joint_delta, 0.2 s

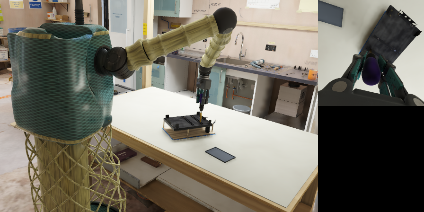R joints 147 57 7 114 106 52 57, 609 -489 231, 1 0 -100, 43 90 0, 32. Torso joints 739. Base. Camera -1062 -978 800, 85 40 -34, 44 -90 4

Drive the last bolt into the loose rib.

R501501499500500500499468 B500500500
